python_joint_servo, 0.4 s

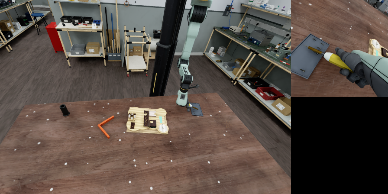R joints 65 0 105 0 -95 2, 262 -333 782, -18 43 -89, 36 -81 -46, 0, tips 80 114 95, 28 40 85, 7 38 69, -16 37 60. Torso joints 686. Base. Camera 407 -1215 1592, -37 64 -68, 82 57 9
arm.servo_j([1.128, -0.001, 1.825, 0.003, -1.661, 0.034])
arm.gripper.move(0.000)
arm.move_thumb(0.080, 0.114, 0.095)
arm.move_index(0.028, 0.040, 0.085)
arm.move_middle(0.007, 0.038, 0.069)
arm.move_ring(-0.016, 0.037, 0.060)
torso.move(0.686)
base.move(0.000, 0.000, 0.000)

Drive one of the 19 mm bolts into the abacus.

arm.servo_j([1.163, 0.034, 1.886, -0.045, -1.731, -0.044])
arm.move_thumb(0.079, 0.114, 0.096)
arm.move_index(0.028, 0.041, 0.082)
arm.move_middle(0.006, 0.042, 0.068)
arm.move_ring(-0.016, 0.042, 0.058)
